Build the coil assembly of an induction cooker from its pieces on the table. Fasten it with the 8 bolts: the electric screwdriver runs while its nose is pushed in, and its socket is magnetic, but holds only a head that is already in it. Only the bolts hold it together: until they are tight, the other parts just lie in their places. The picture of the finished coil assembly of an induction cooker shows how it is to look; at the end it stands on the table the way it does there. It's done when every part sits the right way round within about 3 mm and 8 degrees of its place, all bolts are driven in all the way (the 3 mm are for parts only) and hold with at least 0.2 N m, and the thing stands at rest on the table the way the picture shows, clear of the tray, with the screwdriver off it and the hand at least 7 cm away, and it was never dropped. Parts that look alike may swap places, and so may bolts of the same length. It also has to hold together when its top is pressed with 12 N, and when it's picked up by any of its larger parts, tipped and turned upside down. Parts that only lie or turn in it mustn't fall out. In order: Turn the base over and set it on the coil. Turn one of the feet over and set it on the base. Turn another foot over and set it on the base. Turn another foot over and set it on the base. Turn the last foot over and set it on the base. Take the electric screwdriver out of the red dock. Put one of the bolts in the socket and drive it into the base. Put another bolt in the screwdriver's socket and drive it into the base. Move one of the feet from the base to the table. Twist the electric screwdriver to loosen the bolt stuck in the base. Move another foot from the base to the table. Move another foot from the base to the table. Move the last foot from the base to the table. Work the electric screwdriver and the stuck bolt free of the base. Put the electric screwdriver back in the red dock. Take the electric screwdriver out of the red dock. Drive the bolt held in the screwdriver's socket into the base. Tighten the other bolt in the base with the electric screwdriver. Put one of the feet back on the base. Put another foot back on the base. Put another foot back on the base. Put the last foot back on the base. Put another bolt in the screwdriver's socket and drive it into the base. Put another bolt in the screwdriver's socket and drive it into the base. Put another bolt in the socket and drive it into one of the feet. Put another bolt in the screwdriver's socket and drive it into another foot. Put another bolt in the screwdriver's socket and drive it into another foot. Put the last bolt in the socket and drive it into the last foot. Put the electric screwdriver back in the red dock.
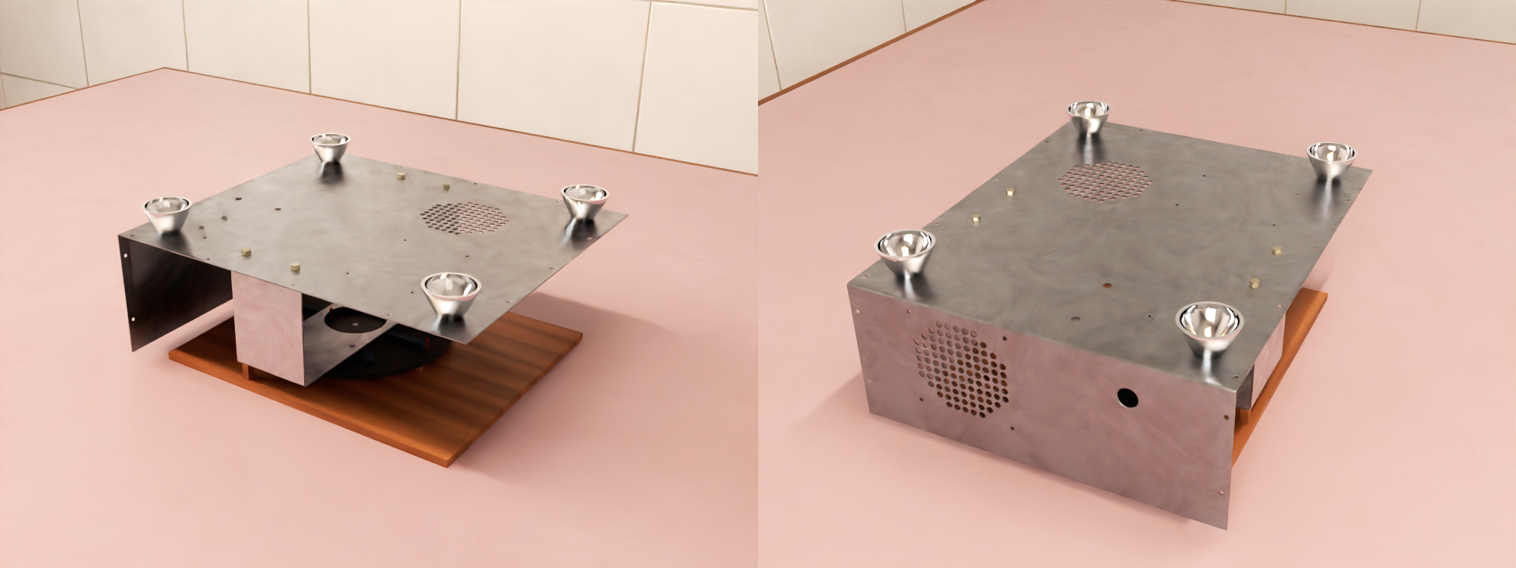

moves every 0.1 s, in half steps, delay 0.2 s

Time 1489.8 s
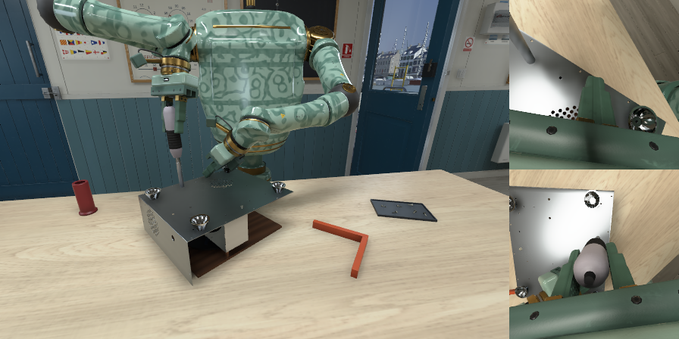C521 R452530391491597476413504550031e387461414 L465564407434569530542501591000e564516426

hold
hold
hold
hold
hold
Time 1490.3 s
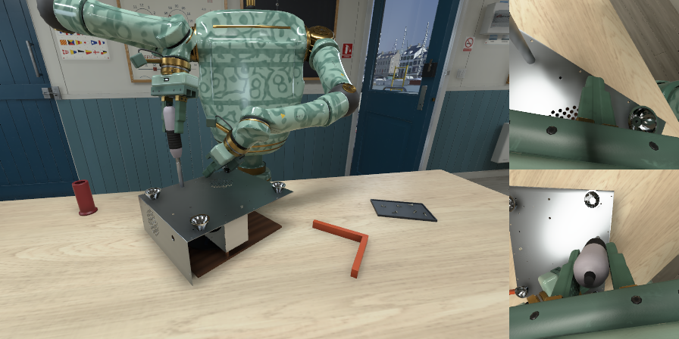C521 R452530391491597476414504550031e387461414 L465564407434569530542501591000e564516426

hold
hold
hold
hold
hold
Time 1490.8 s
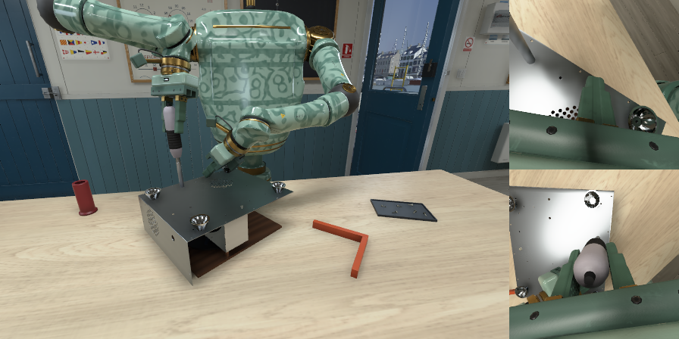C521 R452530391491597476414504550031e387461414 L465564407434569530542500591000e564516426

hold
hold
hold
hold
hold
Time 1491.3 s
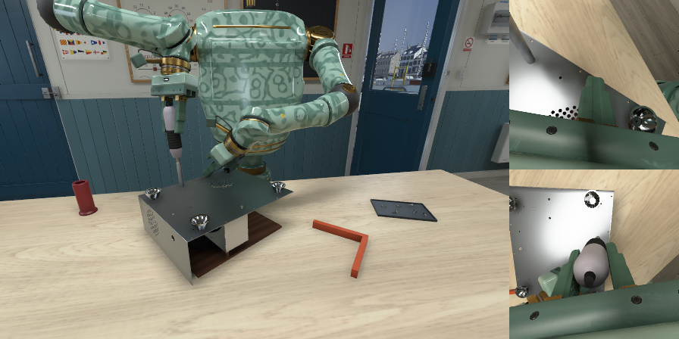C521 R452530391491597476414504550031e387461414 L465564407434569530542500591000e564516426

hold
hold
hold
hold
hold
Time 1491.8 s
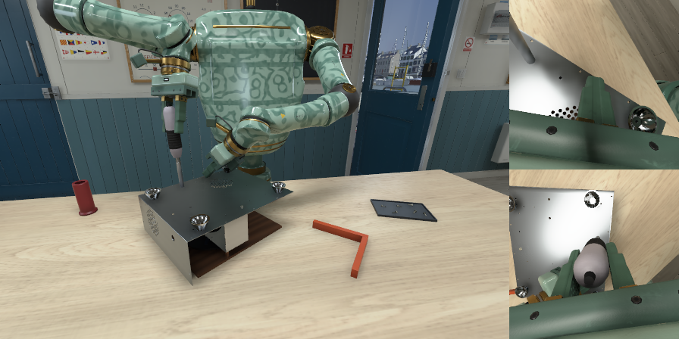C521 R452530391491597476414504550031e387461414 L465564407434569530542500591000e564516426

hold
hold
hold
hold
hold
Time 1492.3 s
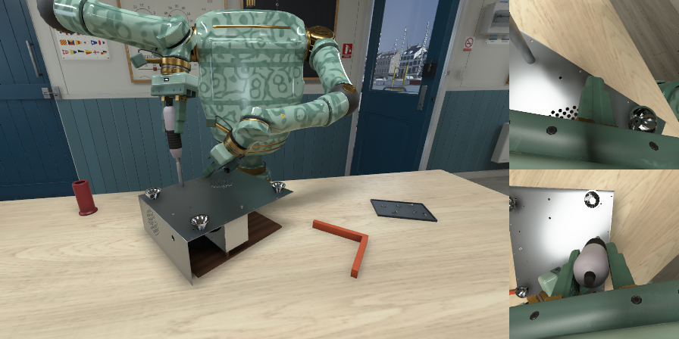C521 R452530391491597476414504550031e387461414 L465564407434569530542500591000e564516426

hold
hold
R502502499
R500504500502500499500
R500506500
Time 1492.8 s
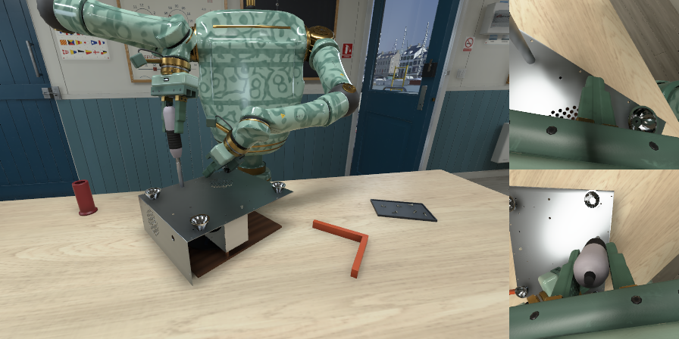C521 R452530391491597476414504550031e387461414 L466564407434569530542501591000e564516426

R501508502
R501508502
R498508501501498497500
hold
R501506502
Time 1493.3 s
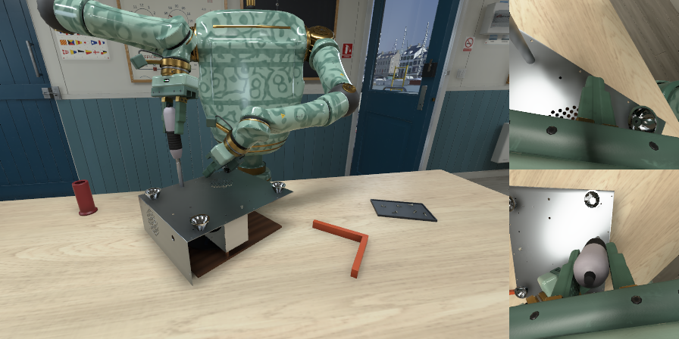C521 R452531391491596475413505550031e387461415 L466564407434569530542501591000e564516426

hold
hold
hold
hold
hold
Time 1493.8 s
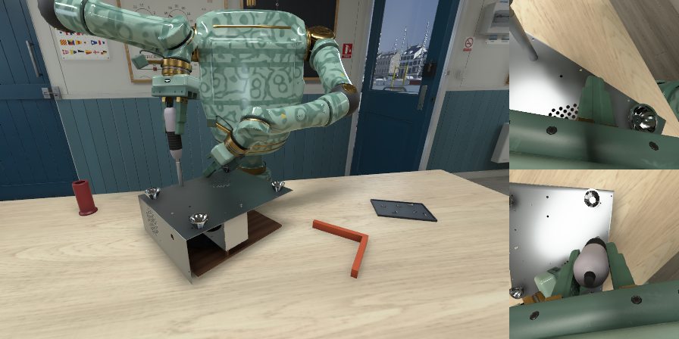C521 R452531391492597476413505549031e387461415 L465564407434569530542501591000e564516426

hold
R500508500 L503522501
R500508500505502497500
R500510500
R500510500505500497500
